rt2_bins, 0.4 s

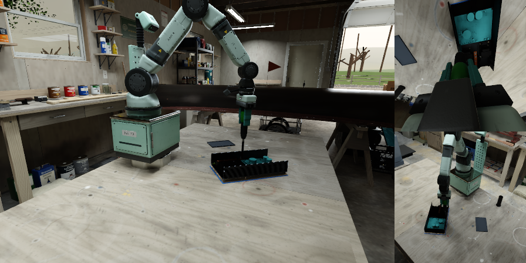R 412 153 208, 0 0 -100, 63 -77 0, 36. Camera 613 -800 418, -40 88 -26, 91 42 1

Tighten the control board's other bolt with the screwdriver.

0 131 127 135 128 128 128 253
